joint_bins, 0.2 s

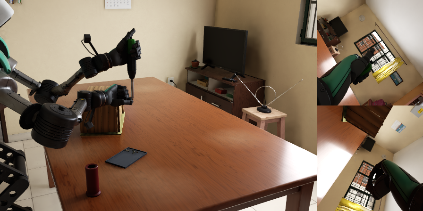R joints 66 50 -82 121 -20 -46 6, 578 -68 208, 96 -23 -16, 24 97 4, 0, tips 18 39 106, 19 52 108, 7 45 63, -10 43 56, -22 42 51. L joints 56 0 -53 97 -49 -62 155, 609 -103 432, 75 -62 24, -60 -79 -15, 0, tips 67 -94 79, 21 -37 82, 6 -28 71, -11 -29 70, -29 -44 76. Torso joints 232. Base. Camera 156 -1243 582, 39 87 -30, 91 -41 0

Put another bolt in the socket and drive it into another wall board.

128 128 128 128 128 128 128 0 128 128 128 128 128 128 128 128 128 128 128 128 128 128 128 128 128 128 128 128 128 128 0 128 128 128 128 128 128 128 128 128 128 128 128 128 128 128 128 128 128 128
